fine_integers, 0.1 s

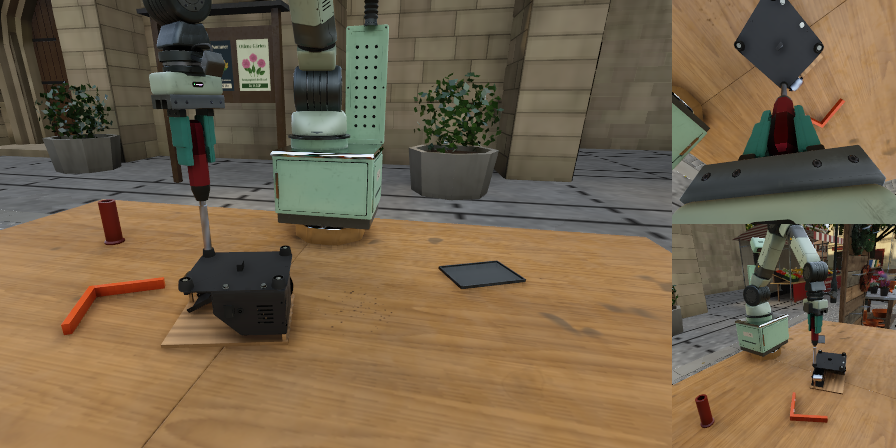R 412 -122 270, 0 0 -100, 93 -36 0, 30. Camera 934 229 353, -92 -21 -32, -22 97 0
41216,-12233,26992,-25929,-17702,-24,3011

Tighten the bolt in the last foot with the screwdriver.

41169,-12143,26563,-25943,-17719,-32,18
